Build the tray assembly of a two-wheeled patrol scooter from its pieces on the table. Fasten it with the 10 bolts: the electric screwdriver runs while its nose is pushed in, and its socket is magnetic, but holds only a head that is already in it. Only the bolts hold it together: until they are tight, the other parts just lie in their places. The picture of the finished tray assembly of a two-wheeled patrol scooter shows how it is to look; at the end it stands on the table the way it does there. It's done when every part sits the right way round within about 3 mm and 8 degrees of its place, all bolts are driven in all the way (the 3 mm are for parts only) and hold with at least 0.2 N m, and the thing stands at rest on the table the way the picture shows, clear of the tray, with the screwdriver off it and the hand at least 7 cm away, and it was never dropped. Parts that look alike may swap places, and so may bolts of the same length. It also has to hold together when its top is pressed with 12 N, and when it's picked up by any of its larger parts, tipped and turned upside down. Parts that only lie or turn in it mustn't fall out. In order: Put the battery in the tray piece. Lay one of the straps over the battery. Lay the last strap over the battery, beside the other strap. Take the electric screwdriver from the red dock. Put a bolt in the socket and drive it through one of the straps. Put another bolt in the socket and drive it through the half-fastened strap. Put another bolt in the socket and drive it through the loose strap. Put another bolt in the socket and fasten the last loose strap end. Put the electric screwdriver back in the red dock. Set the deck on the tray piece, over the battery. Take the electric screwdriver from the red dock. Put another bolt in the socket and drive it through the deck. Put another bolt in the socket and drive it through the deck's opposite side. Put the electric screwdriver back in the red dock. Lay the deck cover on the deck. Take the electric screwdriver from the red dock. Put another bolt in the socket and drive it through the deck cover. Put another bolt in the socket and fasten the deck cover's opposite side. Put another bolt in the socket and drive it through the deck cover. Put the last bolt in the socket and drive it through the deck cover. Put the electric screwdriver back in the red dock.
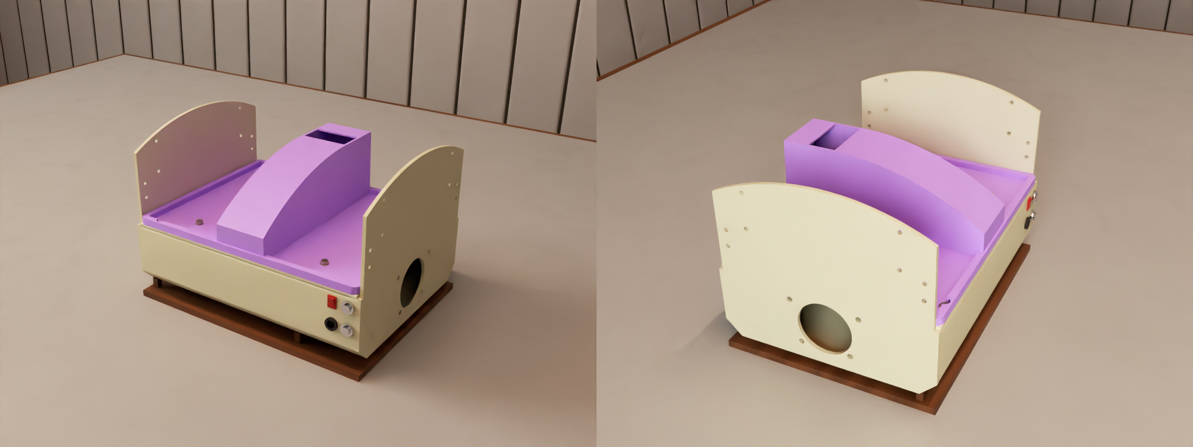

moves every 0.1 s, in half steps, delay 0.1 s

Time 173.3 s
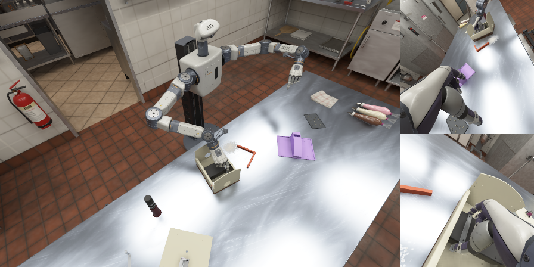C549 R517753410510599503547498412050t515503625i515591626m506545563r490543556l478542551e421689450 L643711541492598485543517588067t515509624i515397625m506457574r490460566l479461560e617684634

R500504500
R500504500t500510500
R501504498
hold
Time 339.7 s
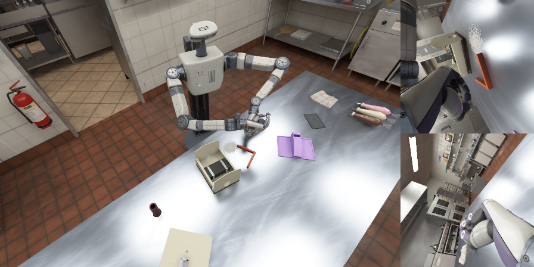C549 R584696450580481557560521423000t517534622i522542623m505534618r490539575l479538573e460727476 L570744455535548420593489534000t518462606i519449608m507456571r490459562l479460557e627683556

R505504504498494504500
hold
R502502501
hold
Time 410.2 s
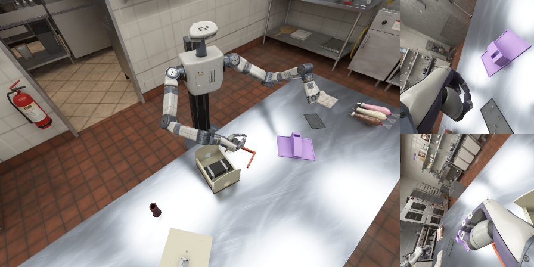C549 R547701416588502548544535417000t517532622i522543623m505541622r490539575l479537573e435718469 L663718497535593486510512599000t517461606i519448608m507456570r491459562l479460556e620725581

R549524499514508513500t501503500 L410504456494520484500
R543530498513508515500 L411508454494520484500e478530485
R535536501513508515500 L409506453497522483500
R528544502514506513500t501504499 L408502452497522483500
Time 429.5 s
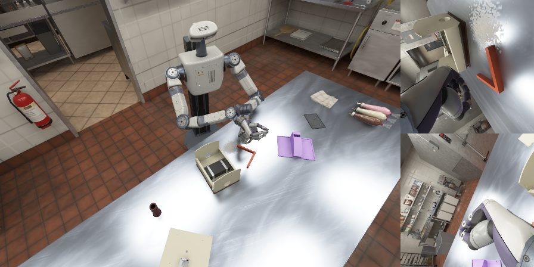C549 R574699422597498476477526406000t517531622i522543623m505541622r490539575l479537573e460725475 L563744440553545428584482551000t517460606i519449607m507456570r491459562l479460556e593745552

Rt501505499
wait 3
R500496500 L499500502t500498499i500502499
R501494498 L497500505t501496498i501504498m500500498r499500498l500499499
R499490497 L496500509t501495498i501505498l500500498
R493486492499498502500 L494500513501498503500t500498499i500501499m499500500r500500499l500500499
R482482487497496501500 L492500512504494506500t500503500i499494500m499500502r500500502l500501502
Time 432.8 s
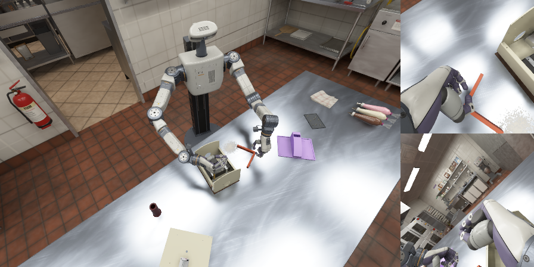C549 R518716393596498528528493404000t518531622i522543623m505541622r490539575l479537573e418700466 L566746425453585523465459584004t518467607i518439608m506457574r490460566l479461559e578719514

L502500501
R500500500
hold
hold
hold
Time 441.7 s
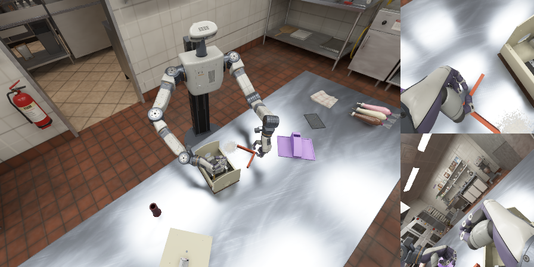C549 R518718393596498528528493404000t517531623i522543623m505541622r490539575l479537573e418702466 L566746425452585522463457583004t518467607i518439608m506457574r490460566l479461559e577719514

R501502503
hold
R502502501
hold
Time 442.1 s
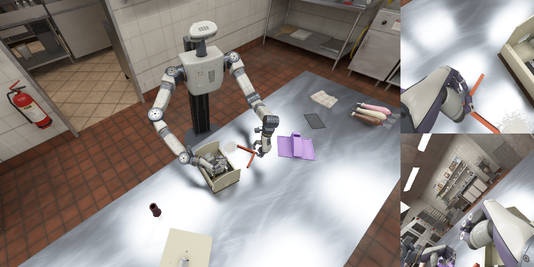C549 R518719393596498528528493404000t517531623i522543623m505541622r490539575l479537573e418702466 L566746425452585522463457583004t518467607i518439608m506457574r490460566l479461559e577719514

hold
R502498501
R502500501t501505499
hold
R502500501
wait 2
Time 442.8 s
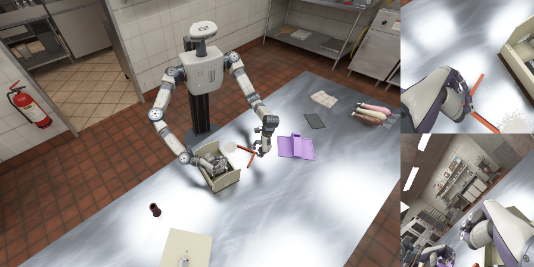C549 R518719393596498528528493404000t517532623i522543623m505541622r490539575l479537573e419702466 L566746426452585522463457583004t518467607i518439608m506457574r490460566l479461559e577719514

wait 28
R500502500
hold
R502506501
R502508501
R502510501
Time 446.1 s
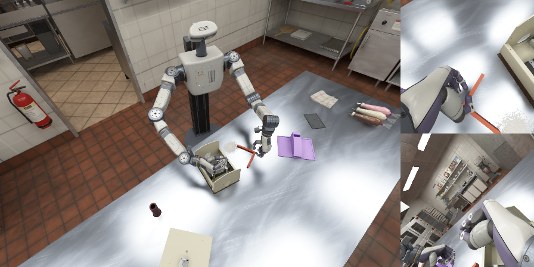C549 R518719393596499528528493404000t517532623i522543623m505541622r490539575l479537573e419702466 L566746426452585522463457583004t518467607i518439608m506457574r490460566l479461559e577719514

R502510501501500498500
R502512501
R502512501
R502512501
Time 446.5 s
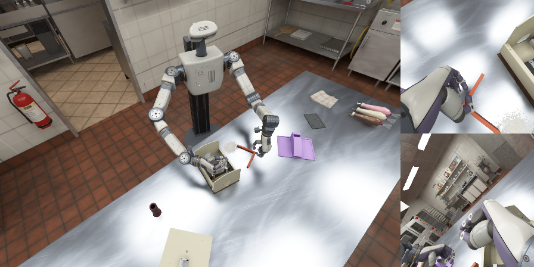C549 R519720393596499528528493404000t517532623i522543623m505541622r490539575l479537573e419702466 L566746426452585522463457583004t518467607i518439608m506457574r490460566l479461559e577719514

hold
R502512501
hold
R500512500
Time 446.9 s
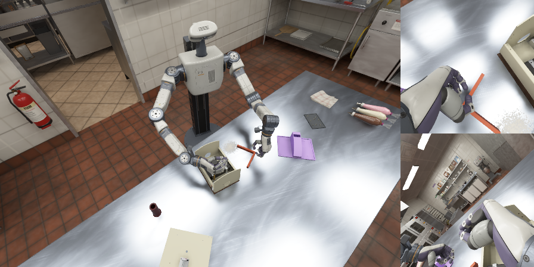C549 R519720393596500528528493404000t517532623i522543623m505541622r490539575l479537573e419703466 L566746426452585522463457583004t518467607i518439608m506457574r490460566l479461559e577719514

hold
hold
hold
hold
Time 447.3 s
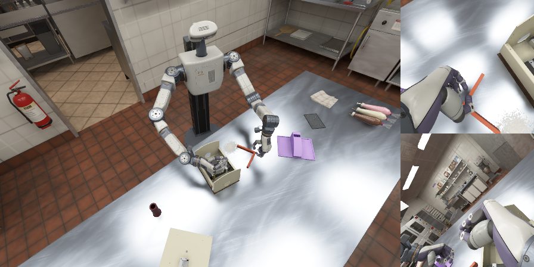C549 R519721394596500528528493404000t517532623i522543623m505541622r490539575l479537573e419703466 L566746426452585522463457583004t518467607i518439608m506457574r490460566l479461559e577719514

hold
hold
hold
R500512500
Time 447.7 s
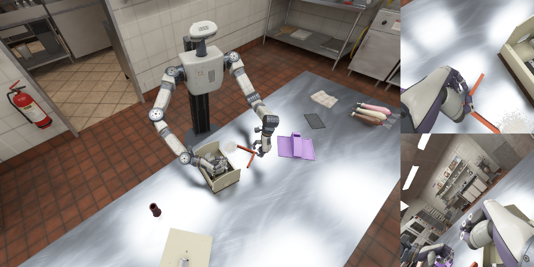C549 R519721394596500528528493404000t517532623i522543623m505541622r490539575l479537573e419703466 L566746426452585522463457583004t518467607i518439608m506457574r490460566l479461559e577719514

hold
hold
R502512501
hold
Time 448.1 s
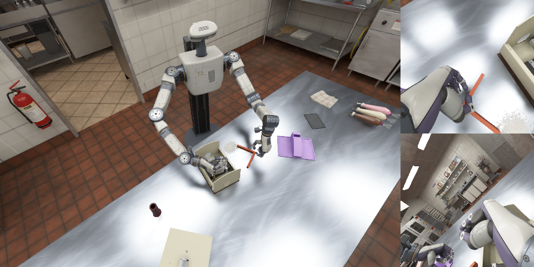C549 R519721394596500528528493404000t517532623i522543623m505541622r490539575l479537573e419703466 L566746426452585522463457583004t518467607i518439608m506457574r490460566l479461559e577719514

hold
hold
Ri500498499
R501512498
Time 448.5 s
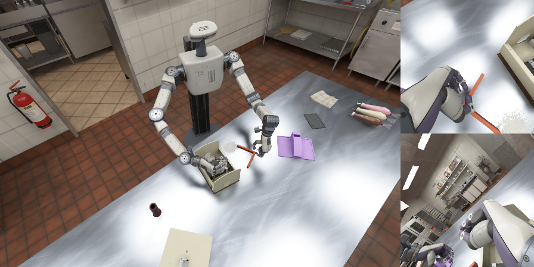C549 R519721394596500528528493404000t517532623i522543623m505541622r490539575l479537573e419703466 L566746426452585522463457583004t518467607i518439608m506457574r490460566l479461559e577719514

hold
Ri499498499
hold
hold
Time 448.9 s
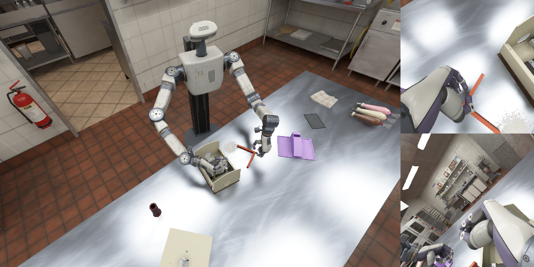C549 R519721393596500528528493404000t518532623i523543623m505541622r490539575l479537573e420703466 L566746426452585522463457583004t518467607i518439608m506457574r490460566l479461559e577719514

R500512500
hold
R500512500
hold
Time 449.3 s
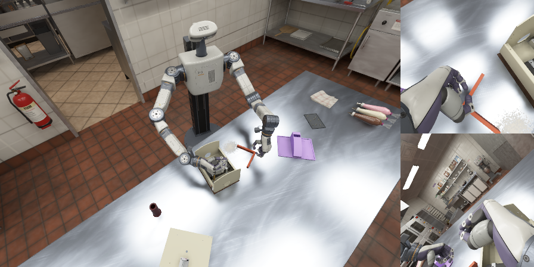C549 R519721393596500529529493404000t518532622i523543623m505541622r490539574l479537573e420703466 L566746426452585522463457583004t518467607i518439608m506457574r490460566l479461559e577719514

hold
hold
hold
hold
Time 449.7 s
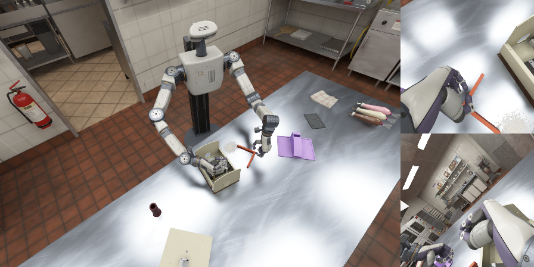C549 R519721393596500528528493404000t518532623i523543623m505541622r490539574l479537573e420703466 L566746426452585522463457583004t518467607i518439608m506457574r490460566l479461559e577719514

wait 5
Rt501505499
hold
hold
hold
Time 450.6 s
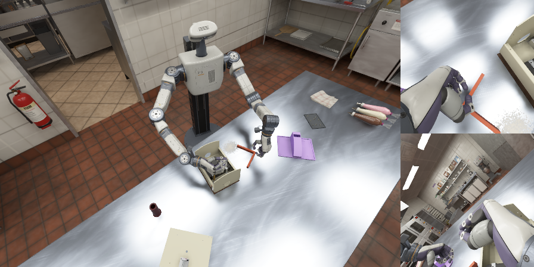C549 R519721393596500528528493404000t518532623i523543623m505541622r490539574l479537573e420703466 L566746426452585522463457583004t518467607i518439608m506457574r490460566l479461559e577719514

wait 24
Rt502504499
hold
R500510500
R500506500
R500502500t500505499
R498496499
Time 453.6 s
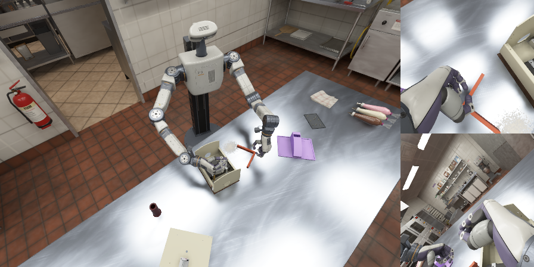C549 R519721393596500528528493404000t519532622i523543623m505541622r490539574l479537573e419703466 L566746426452585522463457583004t518467607i518439608m506457574r490460566l479461559e577719514

R498490499
R500484500
R500476500t501504499
R499474502
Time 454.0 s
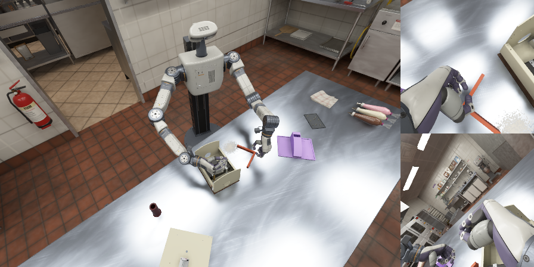C549 R519720393596498528528493404000t518532622i523543623m505541622r490539574l479537573e419702466 L566746425452585523463457583004t518467607i518439608m506457574r490460566l479461559e577719514

R499486502
hold
hold
L500500500
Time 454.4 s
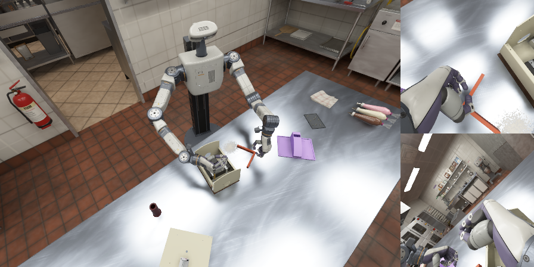C549 R518716393596498528528493404000t518532622i523543623m505541622r490539574l479537573e418701466 L566746425452585522463457583004t518467607i518439608m506457574r490460566l479461559e577719514

Ri499497499
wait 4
Rt502504499
hold
Ri498497498
hold
